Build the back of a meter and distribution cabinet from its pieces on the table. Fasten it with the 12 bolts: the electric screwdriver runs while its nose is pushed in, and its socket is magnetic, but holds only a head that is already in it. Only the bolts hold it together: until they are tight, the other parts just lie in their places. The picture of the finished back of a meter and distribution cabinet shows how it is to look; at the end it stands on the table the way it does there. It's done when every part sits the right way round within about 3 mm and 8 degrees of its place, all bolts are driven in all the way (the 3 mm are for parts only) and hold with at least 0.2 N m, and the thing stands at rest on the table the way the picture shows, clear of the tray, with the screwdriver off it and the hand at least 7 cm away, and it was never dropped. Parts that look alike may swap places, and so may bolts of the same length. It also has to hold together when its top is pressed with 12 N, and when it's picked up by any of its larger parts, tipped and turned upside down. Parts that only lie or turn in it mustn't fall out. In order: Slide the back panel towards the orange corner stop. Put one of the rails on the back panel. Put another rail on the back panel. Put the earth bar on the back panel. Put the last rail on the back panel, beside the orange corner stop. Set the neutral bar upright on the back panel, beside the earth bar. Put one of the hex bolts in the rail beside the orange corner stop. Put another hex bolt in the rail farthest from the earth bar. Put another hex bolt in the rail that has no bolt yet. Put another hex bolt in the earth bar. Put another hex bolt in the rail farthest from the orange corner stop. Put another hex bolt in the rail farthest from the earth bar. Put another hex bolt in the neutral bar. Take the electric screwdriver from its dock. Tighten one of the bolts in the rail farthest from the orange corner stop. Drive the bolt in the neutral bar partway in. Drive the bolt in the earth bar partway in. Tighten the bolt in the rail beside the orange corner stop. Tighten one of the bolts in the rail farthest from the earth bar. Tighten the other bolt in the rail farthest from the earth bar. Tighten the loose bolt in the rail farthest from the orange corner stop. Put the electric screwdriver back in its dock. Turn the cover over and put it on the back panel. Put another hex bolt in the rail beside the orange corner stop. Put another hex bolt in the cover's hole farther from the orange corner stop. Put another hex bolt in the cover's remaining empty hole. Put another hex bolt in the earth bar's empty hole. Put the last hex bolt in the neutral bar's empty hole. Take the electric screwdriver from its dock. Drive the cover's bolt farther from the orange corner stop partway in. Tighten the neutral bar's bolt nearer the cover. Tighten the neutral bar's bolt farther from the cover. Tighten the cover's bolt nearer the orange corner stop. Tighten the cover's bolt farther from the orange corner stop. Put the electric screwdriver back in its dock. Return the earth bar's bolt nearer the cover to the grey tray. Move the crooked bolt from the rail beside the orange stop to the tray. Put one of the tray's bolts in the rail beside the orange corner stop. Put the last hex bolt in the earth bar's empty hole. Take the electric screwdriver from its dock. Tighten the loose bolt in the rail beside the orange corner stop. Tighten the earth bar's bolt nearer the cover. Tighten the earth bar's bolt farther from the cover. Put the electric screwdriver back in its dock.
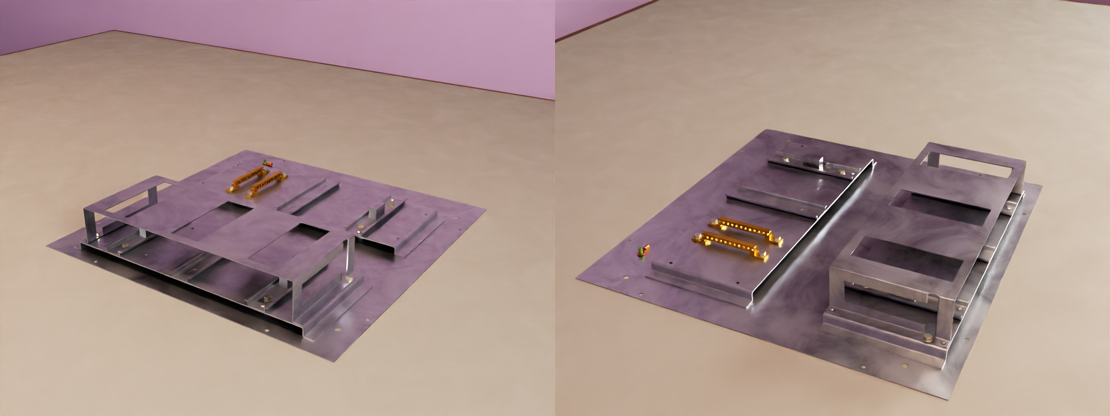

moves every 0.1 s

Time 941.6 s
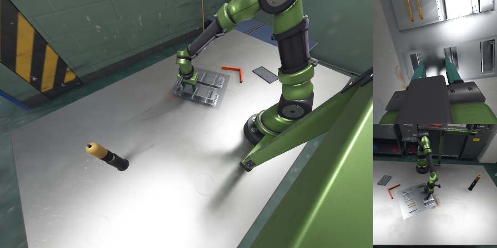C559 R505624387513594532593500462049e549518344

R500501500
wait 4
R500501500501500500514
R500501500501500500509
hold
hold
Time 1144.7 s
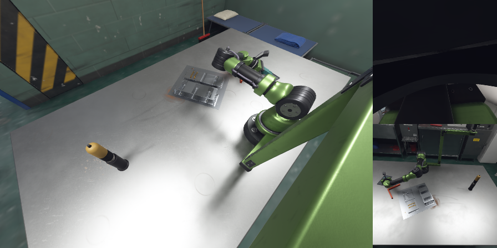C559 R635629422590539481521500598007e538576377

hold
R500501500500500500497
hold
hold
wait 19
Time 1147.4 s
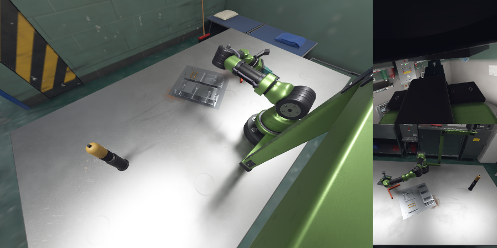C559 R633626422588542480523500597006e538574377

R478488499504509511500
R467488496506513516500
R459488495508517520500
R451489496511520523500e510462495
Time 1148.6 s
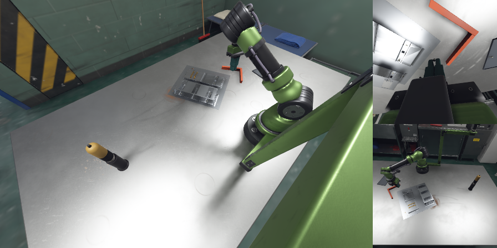C559 R566616417507599486592499539006e536538358

R446502497513522505500
R446504496513522504500
R447505494512522503500e472521461
R447506495510522502500
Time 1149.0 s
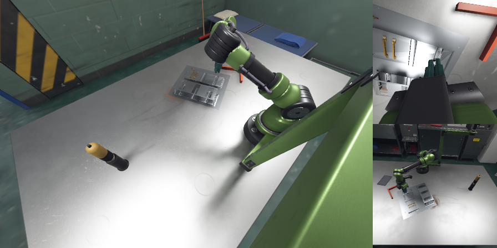C559 R542618415500600504600500505006e524544341

R447508496509521500500
R449510496508521500500e480537470
R452512496507520500500
R457512497506518499500
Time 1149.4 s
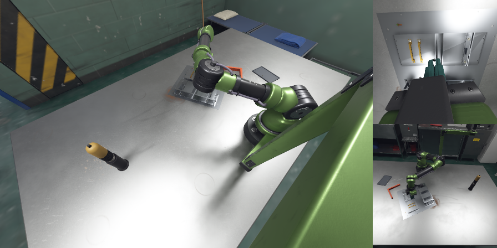C559 R520623413504599515597500475006e515559328

R464510499505515499500
R476510499503510500500
R489511500
R496507500
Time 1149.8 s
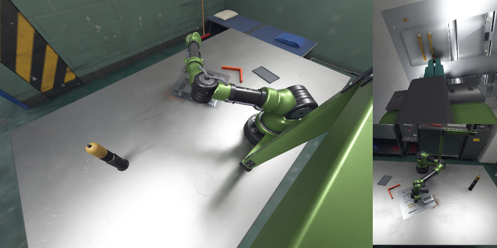C559 R511627413507598518593501463006e513568325

R499503500500501500500
hold
hold
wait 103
R500501501
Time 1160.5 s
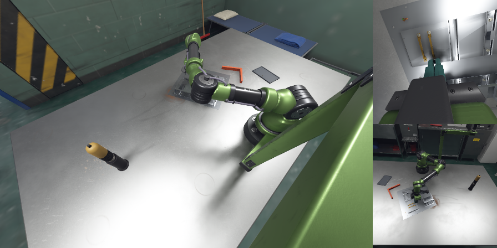C559 R511627413507598518593501462006e513569325

R500503501
R500504501
R500503500
hold
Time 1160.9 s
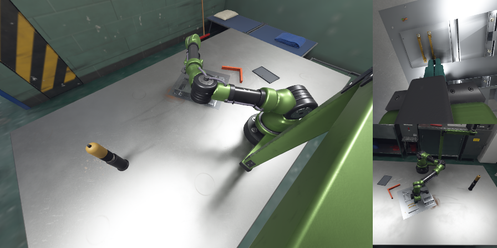C559 R511629414507598518593500462006e513569325

hold
hold
hold
hold
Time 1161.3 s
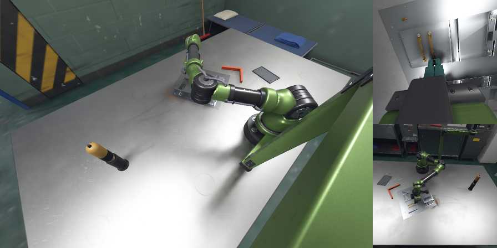C559 R511629413507598518593501462006e513569325

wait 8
R500501500
hold
R499501500
hold
R500500500
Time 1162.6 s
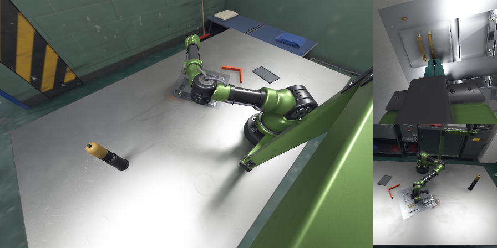C559 R511629413507598518593501462006e513570325

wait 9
R500501500
R500502500
R500502500
R500502500
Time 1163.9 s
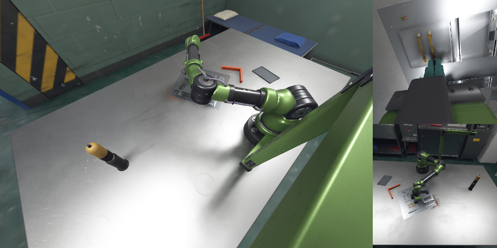C559 R511630413507598518593501462006e513570325

hold
hold
hold
hold
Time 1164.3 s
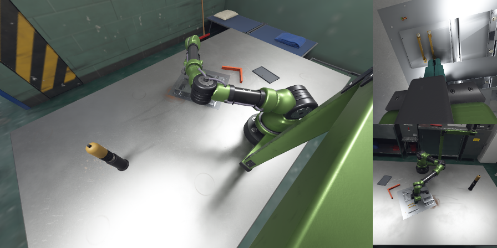C559 R511630413507598519593501462006e513570325

hold
hold
hold
hold
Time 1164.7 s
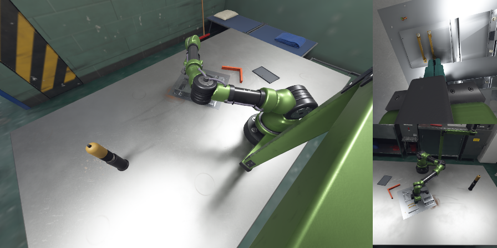C559 R511630413507598519593501462006e513570325

hold
hold
hold
hold
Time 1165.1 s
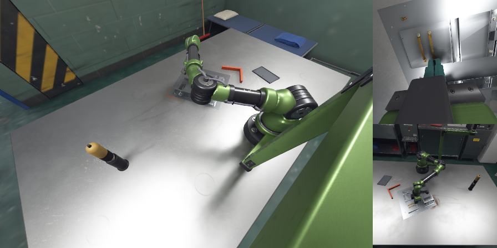C559 R511630413507598519593501462006e513570325

R501502499
hold
hold
hold
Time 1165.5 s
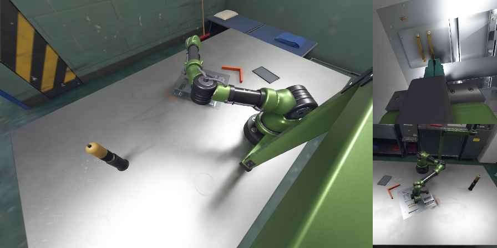C559 R511630413507598519593501462006e513570325

R500501501
R499501501
Re500504500
R499500500
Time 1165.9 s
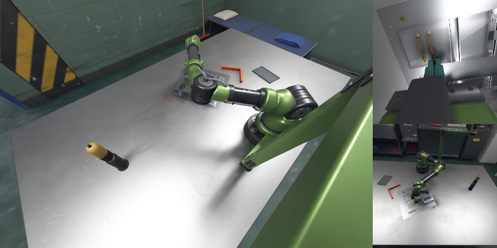C559 R511630413507598518592500462006e513570325

hold
R499501500
hold
hold
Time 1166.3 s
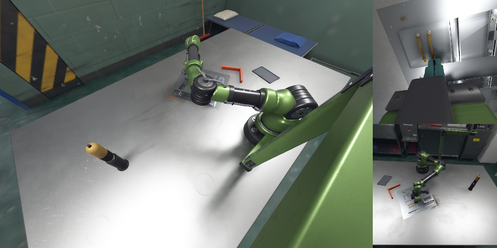C559 R511630413507598518593500462006e513571325

hold
hold
hold
hold
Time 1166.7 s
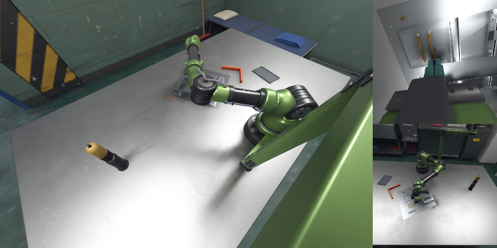C559 R511630413507598518593500462006e513571325

hold
hold
hold
hold
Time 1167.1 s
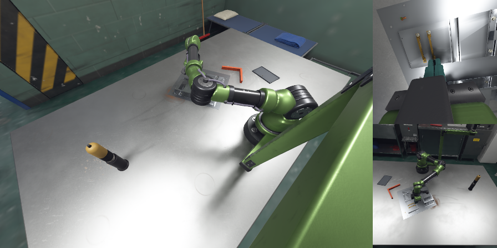C559 R511630413507598518593500462006e513571325

hold
hold
hold
R500501500
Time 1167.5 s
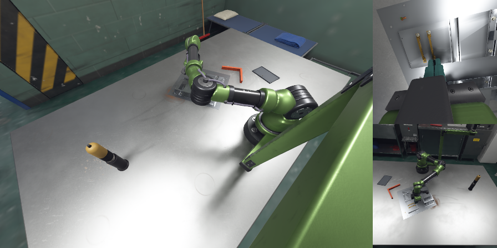C559 R511630413507598519593500462006e513571325

hold
hold
hold
hold
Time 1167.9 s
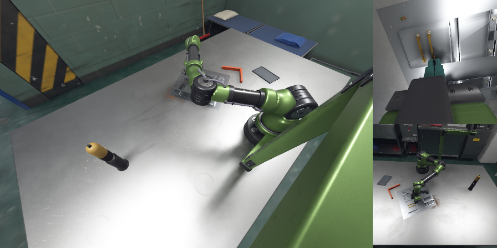C559 R511630413507598518593500462006e513571325

hold
hold
hold
hold
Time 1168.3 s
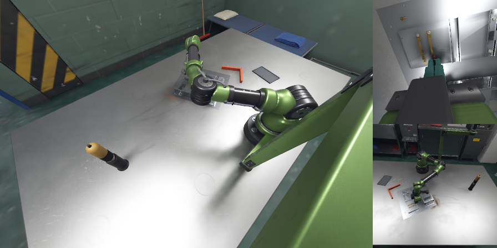C559 R511630413507598518593500462006e513571325

hold
hold
hold
hold
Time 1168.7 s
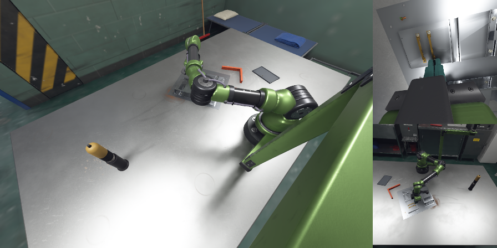C559 R511630413507598518593500462006e513571325

R499501500
hold
hold
hold
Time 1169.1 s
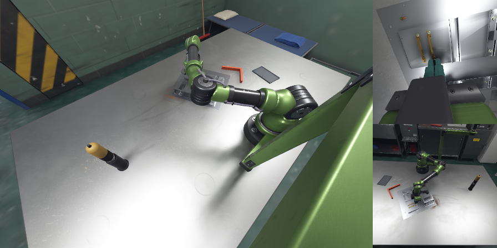C559 R511630413507598518592500462006e513571325

hold
hold
hold
hold
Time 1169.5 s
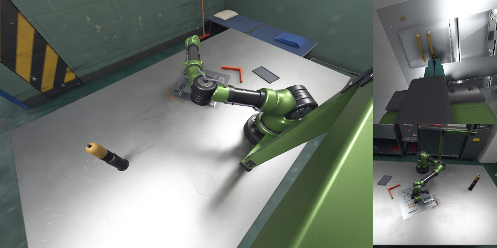C559 R511630413507598518592500462006e513571325

hold
hold
hold
R499501500500499501510
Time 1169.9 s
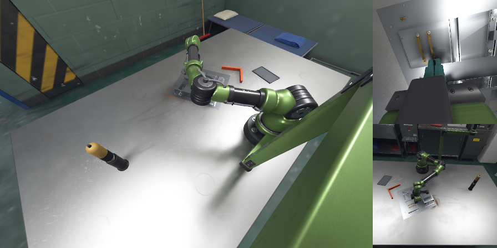C559 R511630413507598518592500462006e513571325

hold
hold
hold
R500500501
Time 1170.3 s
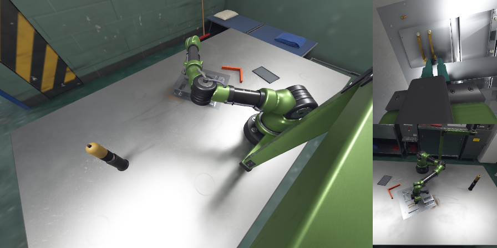C559 R511630413506598518593501463016e513571325

R500499501
R500498500
R500496500
R500495499500500500510
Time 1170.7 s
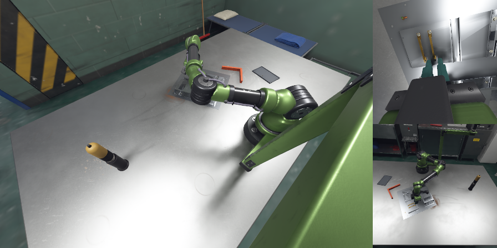C559 R511629413506598519593501463016e513570325

R500495499
R500495500
hold
hold
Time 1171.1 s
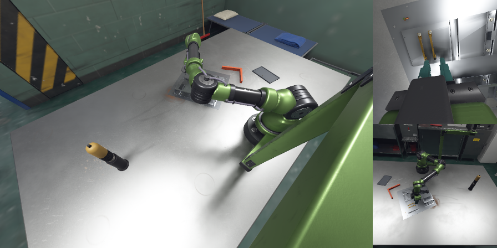C559 R511627413506598518593501463026e513569325

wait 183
R500499500
R503495500500501500500
R507490501
R519488502499503500500
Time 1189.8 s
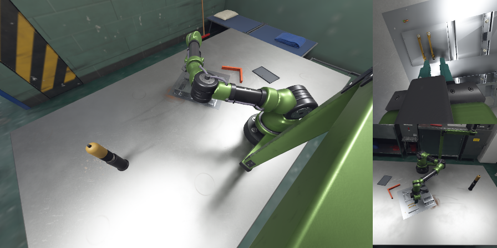C559 R512625413507598518592501462026e513567325

R532488504499505501500e503489507
R543488506498507501500
R548490506497508501500
R551492506497508501500e506486519
